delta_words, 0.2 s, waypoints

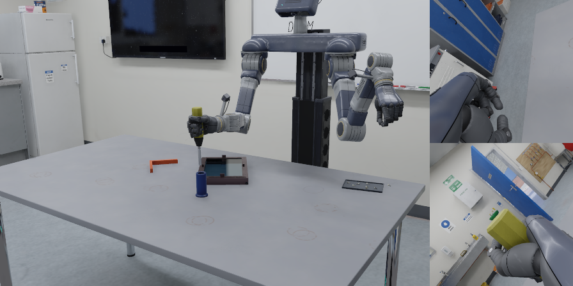R -75 313 1511, -10 -3 -99, -99 -12 10, 0, tips 35 62 104, 20 36 72, 5 36 72, -9 31 70, -21 30 69. L 555 322 1454, 0 100 0, 1 0 100, 2, tips 17 -35 106, 18 -59 108, 6 -43 74, -10 -40 66, -21 -39 59. Base. Camera 602, -1 24 97, 100 2 0

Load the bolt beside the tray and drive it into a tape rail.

R up 7 tipaway 0t499513492i501509483m500508480r499511478l501512474 L right 0 tipaway 0t500500500m500500500r500500500l500500500
